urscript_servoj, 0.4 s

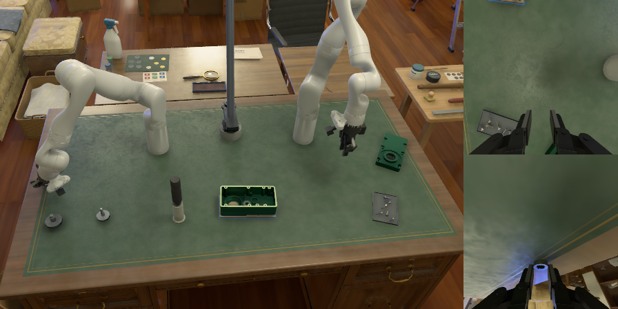R joints -38 49 13 105 44 37 49, 237 -776 30, -44 -37 -82, 64 -77 0, 21. L joints -58 10 -48 123 9 51 94, 330 403 192, -1 0 -100, -100 -1 1, 28. Camera 1457 -208 1349, -70 10 -71, 12 99 2
servoj([-0.6641, 0.8522, 0.2331, 1.8391, 0.7711, 0.6496, 0.8517]) # right
rq_move(191) # right
servoj([-1.0088, 0.1764, -0.8313, 2.1535, 0.1611, 0.8835, 1.6460]) # left
rq_move(170) # left

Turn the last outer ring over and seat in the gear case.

servoj([-0.6710, 0.7475, 0.1852, 1.8659, 0.7253, 0.7107, 0.9139]) # right
rq_move(206) # right
servoj([-0.8016, 0.1986, -0.8549, 2.0109, 0.1208, 1.1697, 1.3147]) # left
